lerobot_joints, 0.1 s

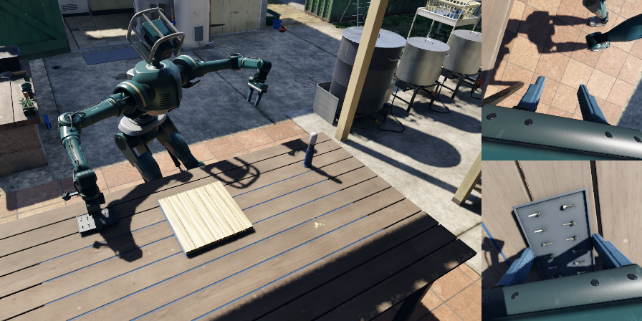R joints 54 98 -69 71 99 -78 96, 290 -688 23, 0 0 -100, -84 54 0, 96. L joints 89 63 -71 94 108 -104 -73, 441 304 173, -10 -28 -96, -94 34 0, 54. Torso joints 259. Base. Camera 1237 -1258 1104, -38 70 -61, 86 51 6
{"right_j1.pos": 54.0, "right_j2.pos": 97.8, "right_j3.pos": -68.9, "right_j4.pos": 71.5, "right_j5.pos": 99.1, "right_j6.pos": -77.8, "right_j7.pos": 96.2, "right_grip.pos": 87, "left_j1.pos": 89.4, "left_j2.pos": 62.8, "left_j3.pos": -71.4, "left_j4.pos": 94.5, "left_j5.pos": 108.5, "left_j6.pos": -103.7, "left_j7.pos": -73.4, "left_grip.pos": 49, "t1.pos": 258.9, "forward.pos": 0.0, "left.pos": 0.0, "turn_left.pos": 0.0}

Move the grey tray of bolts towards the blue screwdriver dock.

{"right_j1.pos": 55.3, "right_j2.pos": 98.9, "right_j3.pos": -65.5, "right_j4.pos": 72.7, "right_j5.pos": 97.8, "right_j6.pos": -82.1, "right_j7.pos": 97.0, "right_grip.pos": 78, "left_j1.pos": 89.3, "left_j2.pos": 62.9, "left_j3.pos": -71.4, "left_j4.pos": 94.5, "left_j5.pos": 108.5, "left_j6.pos": -103.6, "left_j7.pos": -73.6, "left_grip.pos": 49, "t1.pos": 259.4, "forward.pos": 0.1, "left.pos": 0.1, "turn_left.pos": 0.0}
